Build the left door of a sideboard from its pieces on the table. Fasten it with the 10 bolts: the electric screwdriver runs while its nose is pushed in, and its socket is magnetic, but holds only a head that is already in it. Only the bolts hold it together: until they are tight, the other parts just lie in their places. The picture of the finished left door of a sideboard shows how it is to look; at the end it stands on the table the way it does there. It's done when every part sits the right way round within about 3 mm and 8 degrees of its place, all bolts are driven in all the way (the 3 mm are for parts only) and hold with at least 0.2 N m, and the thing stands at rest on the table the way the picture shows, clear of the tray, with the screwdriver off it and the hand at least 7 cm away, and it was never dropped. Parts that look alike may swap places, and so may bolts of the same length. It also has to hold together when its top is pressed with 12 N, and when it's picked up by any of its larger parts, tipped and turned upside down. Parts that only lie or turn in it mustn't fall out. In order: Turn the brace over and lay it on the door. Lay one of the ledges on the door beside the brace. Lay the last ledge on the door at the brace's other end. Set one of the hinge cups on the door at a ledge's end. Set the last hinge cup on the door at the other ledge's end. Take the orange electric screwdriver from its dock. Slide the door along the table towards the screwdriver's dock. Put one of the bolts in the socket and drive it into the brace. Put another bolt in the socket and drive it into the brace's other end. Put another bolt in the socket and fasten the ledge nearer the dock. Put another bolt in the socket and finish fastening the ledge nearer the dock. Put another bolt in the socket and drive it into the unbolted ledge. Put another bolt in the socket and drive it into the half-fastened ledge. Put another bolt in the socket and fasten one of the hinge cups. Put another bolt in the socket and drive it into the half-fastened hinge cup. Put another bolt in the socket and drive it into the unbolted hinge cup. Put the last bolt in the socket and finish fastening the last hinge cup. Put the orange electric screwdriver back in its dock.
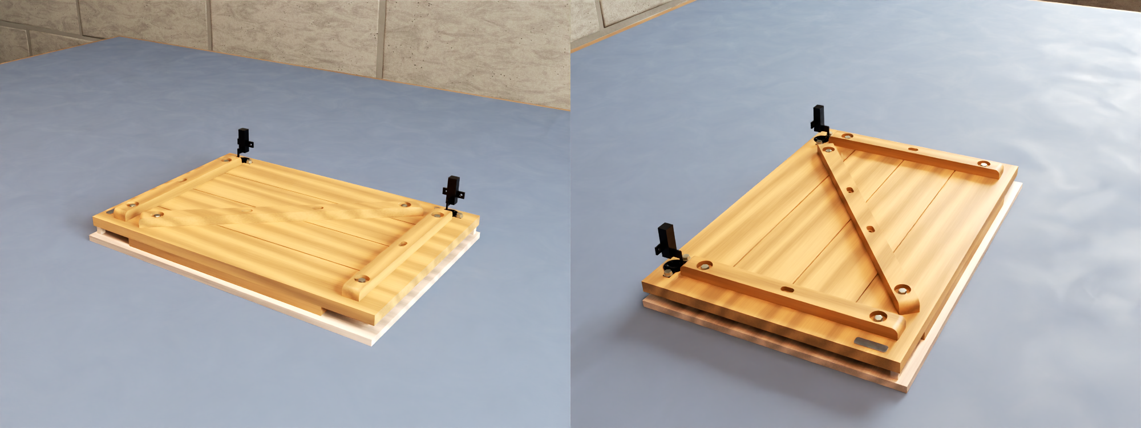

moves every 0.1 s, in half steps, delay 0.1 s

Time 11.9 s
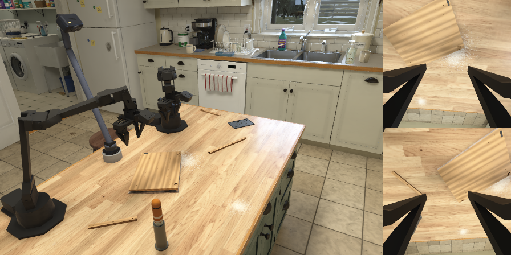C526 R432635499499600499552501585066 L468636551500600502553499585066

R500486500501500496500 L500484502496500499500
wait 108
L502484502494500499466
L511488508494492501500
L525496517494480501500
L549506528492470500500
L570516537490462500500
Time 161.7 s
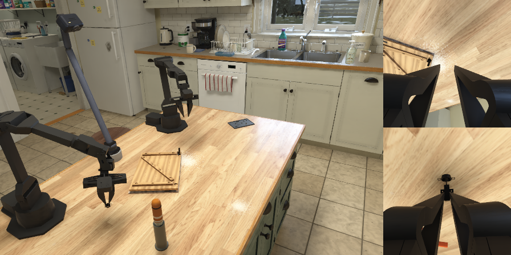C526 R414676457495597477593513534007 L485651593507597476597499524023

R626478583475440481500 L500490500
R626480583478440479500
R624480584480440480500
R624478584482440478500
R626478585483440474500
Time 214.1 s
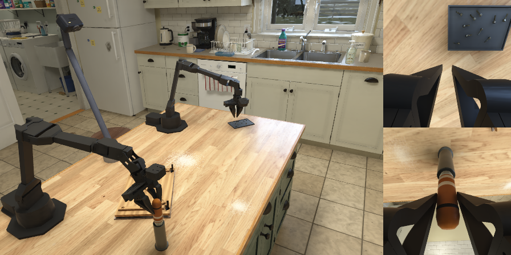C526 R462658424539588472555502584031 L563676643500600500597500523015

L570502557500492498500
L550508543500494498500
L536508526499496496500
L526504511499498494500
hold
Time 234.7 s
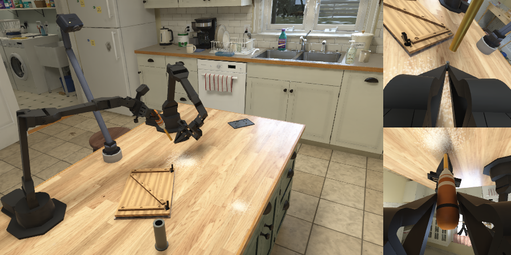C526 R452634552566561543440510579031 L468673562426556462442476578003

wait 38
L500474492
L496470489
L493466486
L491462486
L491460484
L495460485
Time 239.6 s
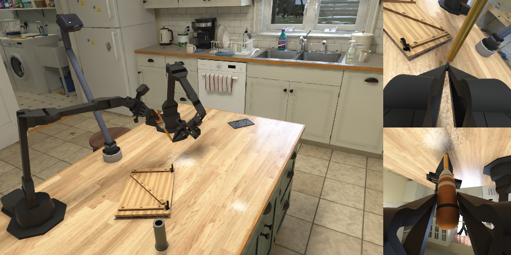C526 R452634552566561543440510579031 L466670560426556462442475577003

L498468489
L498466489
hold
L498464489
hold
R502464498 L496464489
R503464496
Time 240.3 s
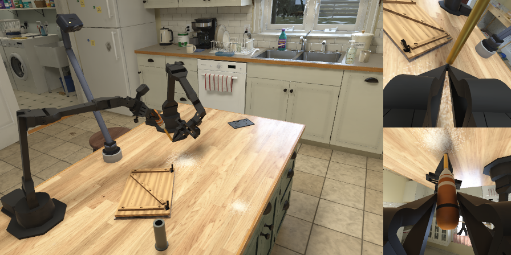C526 R452634552566561543440510579031 L466669560426556462441475577003

R503464495 L495464487
R504464491 L493466486
R504462489 L491466486489502496500
R505462487 L491466486481508492500
L489466485472514488500
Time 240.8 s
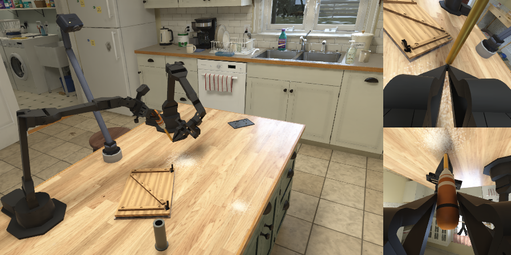C526 R452634551566561544439509579031 L466669559427556462441476577003

L489466485464520485500
L489464485461524482500
R502460490 L488462487461524482500
R501462494 L488460487464522485500
R499462496 L490460490470518488500
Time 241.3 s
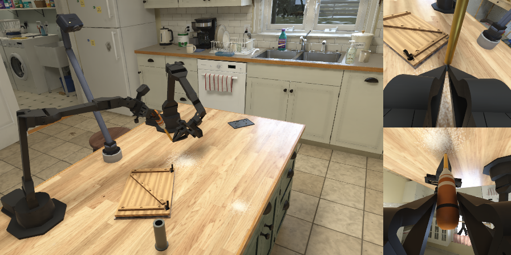C526 R452634551566561544439509579031 L466669559427556461452498588002

R498464498 L489460492475514491500
hold
R499464496
hold
hold
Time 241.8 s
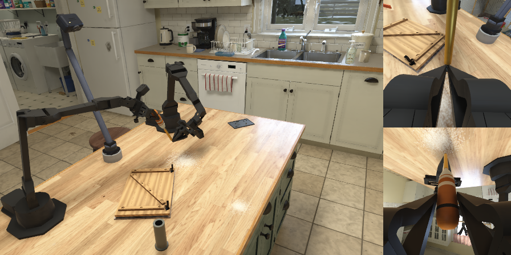C526 R452634552566561544439509579031 L466669559427556461456504590002

hold
hold
hold
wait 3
R499466494506502493500
R499476496505506495500 L492464490490502498500
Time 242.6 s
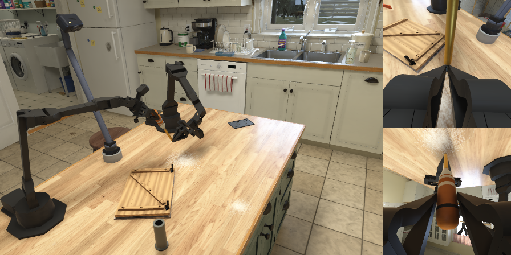C526 R452633552566561544440509579031 L466669559427556461456505590003

R496486497508514500500 L494464489
R498482500512524500500
R500474500516532501500
R500472502518538500500
R499472504516540499500
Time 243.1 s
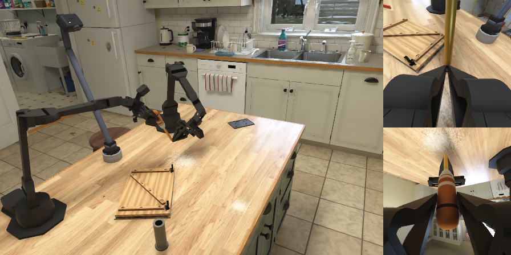C526 R452633551571560536456499590031 L466669559427556462457505590002

R501474504516540499500
R501474504516540501500
R503474505518540502500
R503476505518540502500
R501474504518540502500 L498466491492498498500
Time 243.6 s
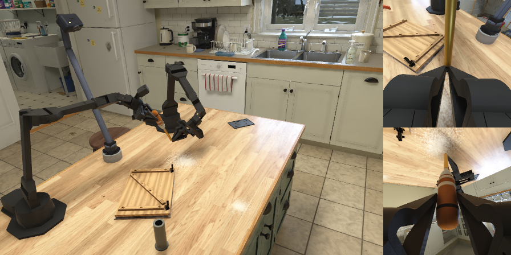C526 R452633551577561520485487598031 L466669559426556462457505590002

R501474504518542502500
R502474502520542502500 L498466491
R501474504520542502500
R500474502520542502500 L498466491490500498500
R500476502520542502500
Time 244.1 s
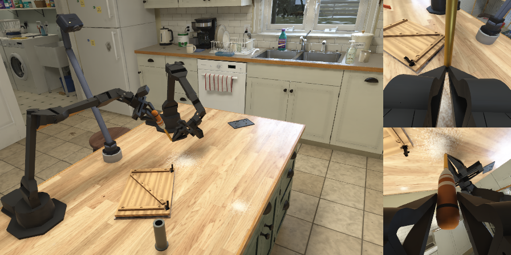C526 R453633551577563503517475596031 L466668559427556462456504590002

R500476502518536502500
R498476502514528501500
R500476502511518498500
hold
hold
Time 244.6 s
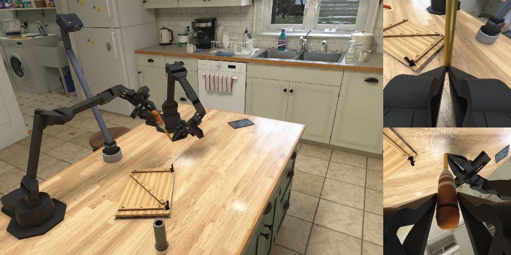C526 R452633550575566493535469588031 L466668559427556462456504590003

hold
hold
hold
hold
hold
hold
hold
hold
hold
hold
hold
hold
hold
R500478502
hold
hold
hold
hold
hold
hold
L496468491
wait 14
L496468491490500498513
hold
L497470493492500498500
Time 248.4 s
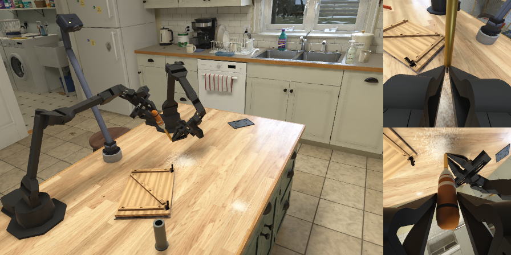C526 R452633551575566493535469588031 L466668559427556461456505590014

hold
hold
L504482499496500497500
L511496506498500500500
L520506510500500500500
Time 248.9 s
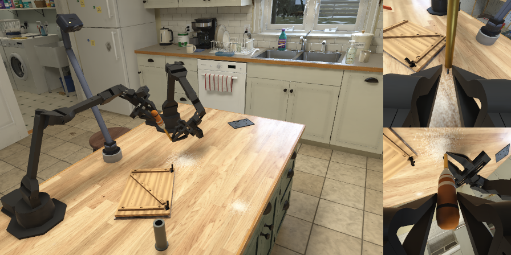C526 R452633551575566493535469588031 L466668559427556461456504590016

L530510514
L527512516
L522506515
L513502509
L507498506
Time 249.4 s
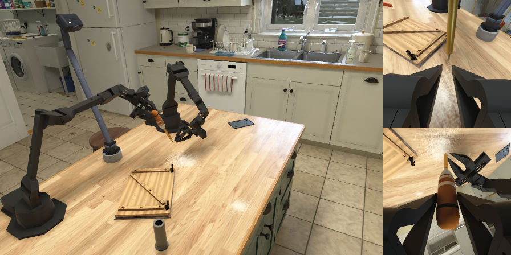C526 R452633551575566493535469588031 L471670561427556461456504590016

hold
hold
hold
hold
hold
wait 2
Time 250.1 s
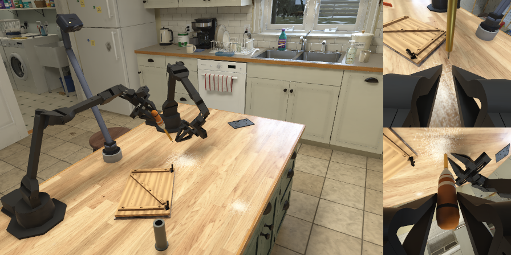C526 R452633551575566493535469588031 L471670562427556461456504590016

hold
hold
hold
hold
hold
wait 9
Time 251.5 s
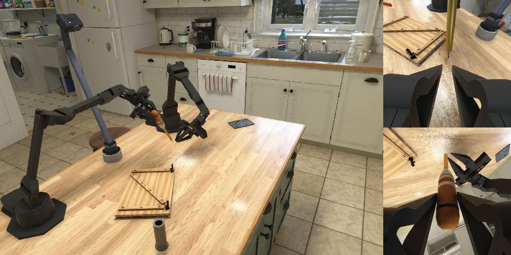C526 R452633551575566493535469588031 L471671562427556462456504590016

hold
hold
hold
hold
hold
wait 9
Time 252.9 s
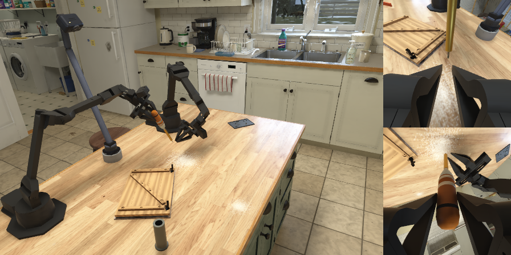C526 R452633551575566493535469588031 L471671562426556462456504590016

hold
hold
hold
hold
hold
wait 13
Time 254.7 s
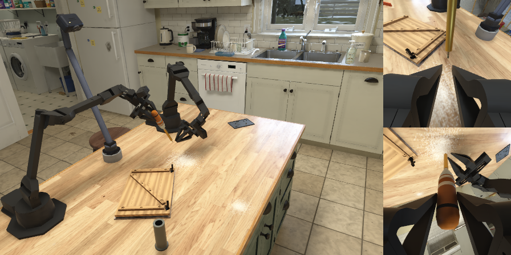C526 R452633551575566493535469588031 L471671562426556462456504590016

hold
hold
hold
hold
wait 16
R500474500
